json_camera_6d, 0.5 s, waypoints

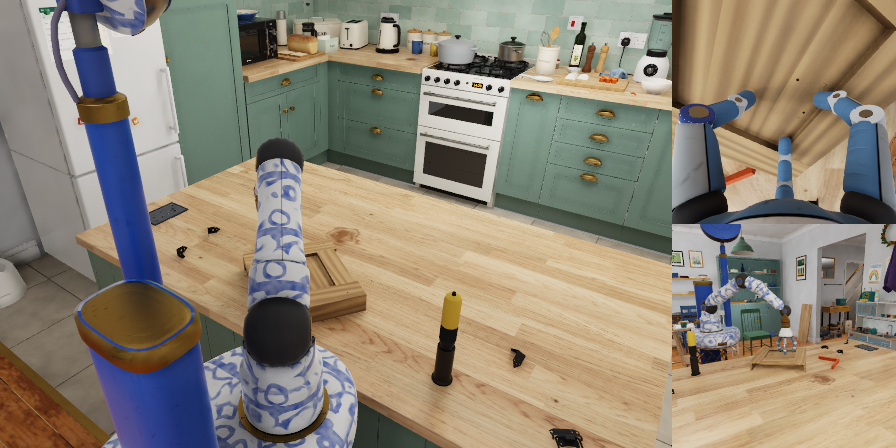R -158 130 1417, 7 85 52, -94 23 -25, 74, tips 0 -44 146, 38 24 147, -40 25 147. Base. Camera 868, 0 -87 -49
{"arm": {"position": [-0.158, 0.130, 1.417], "rotation": [0.326, 0.470, -0.820, -0.943, 0.226, -0.245], "gripper": 0.074, "thumb": [0.000, -0.044, 0.146], "index": [0.038, 0.024, 0.147], "middle": [-0.040, 0.025, 0.147]}, "base": [0.000, 0.000, 0.000]}

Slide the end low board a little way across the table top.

{"arm": {"position": [-0.161, 0.134, 1.416], "rotation": [0.330, 0.465, -0.822, -0.941, 0.230, -0.248], "gripper": 0.076, "thumb": [0.000, -0.044, 0.146], "index": [0.043, 0.027, 0.147], "middle": [-0.036, 0.025, 0.146]}, "base": [0.000, 0.000, 0.000]}
